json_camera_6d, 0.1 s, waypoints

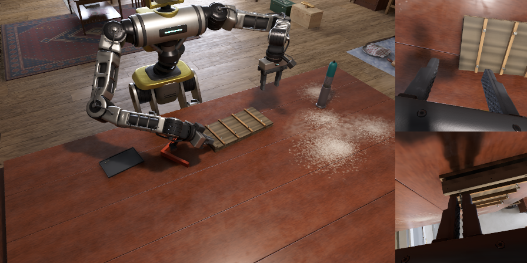R 47 34 1231, 63 23 74, -54 -56 63, 6. L 300 -194 1303, 1 76 65, -90 29 -32, 60. Base. Camera 880, -1 -76 -65
{"right": {"position": [0.047, 0.034, 1.231], "rotation": [-0.558, 0.796, 0.235, -0.536, -0.562, 0.630], "gripper": 0.006}, "left": {"position": [0.300, -0.194, 1.303], "rotation": [0.429, 0.586, -0.688, -0.903, 0.285, -0.321], "gripper": 0.060}, "base": [0.000, 0.000, 0.000]}

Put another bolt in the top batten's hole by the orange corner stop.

{"right": {"position": [0.050, 0.034, 1.233], "rotation": [-0.560, 0.795, 0.234, -0.534, -0.562, 0.631], "gripper": 0.000}, "left": {"position": [0.300, -0.194, 1.303], "rotation": [0.417, 0.590, -0.692, -0.909, 0.277, -0.312], "gripper": 0.060}, "base": [0.000, 0.000, 0.000]}
